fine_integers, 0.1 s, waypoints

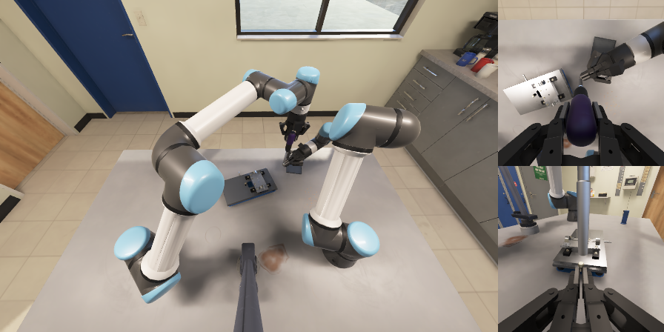R 500 -229 857, -48 84 -24, 87 49 0, 3. L 492 -209 1071, 0 0 -100, 0 -100 0, 34. Camera -86 -1 1616, 60 -1 -80, -1 -100 0
49973,-22902,85721,-9442,-16183,-7381,293,49222,-20923,107130,31412,-67,78,3408

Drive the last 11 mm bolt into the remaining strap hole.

50229,-22908,86795,-9436,-16182,-7383,0,49192,-20930,106887,31326,-2256,63,2458
